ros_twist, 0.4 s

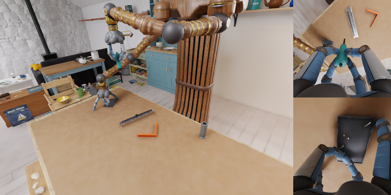R 633 -522 12, 0 -9 -100, 6 99 -9, 0, tips 0 -7 162, 130 0 169, 0 8 162, -130 0 169. L 607 -216 505, -5 -10 -99, -19 98 -9, 29, tips 0 24 177, 24 -1 179, -1 -25 179, -24 1 176. Base. Camera 1161 658 737, -59 -65 -49, -71 70 -7

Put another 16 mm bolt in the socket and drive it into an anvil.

right_twist: {linear: {x: 0.000, y: 0.002, z: 0.031}, angular: {x: 0.00, y: 0.00, z: 0.00}}
right_gripper: {position: 0.000}
right_thumb: {thumb_x: 0.000, thumb_y: 0.000, thumb_z: -0.003}
right_index: {index_x: 0.013, index_y: 0.000, index_z: -0.009}
right_middle: {middle_x: 0.000, middle_y: 0.000, middle_z: 0.000}
right_ring: {ring_x: -0.011, ring_y: 0.000, ring_z: -0.009}
left_twist: {linear: {x: 0.000, y: 0.000, z: 0.000}, angular: {x: 0.00, y: 0.00, z: 0.00}}
left_gripper: {position: 0.014}
left_thumb: {thumb_x: 0.000, thumb_y: 0.000, thumb_z: 0.000}
left_index: {index_x: 0.000, index_y: 0.000, index_z: 0.000}
left_middle: {middle_x: 0.000, middle_y: 0.000, middle_z: 0.000}
left_ring: {ring_x: 0.000, ring_y: 0.000, ring_z: 0.000}
cmd_vel: {linear: {x: 0.000, y: 0.000}, angular: {z: 0.000}}
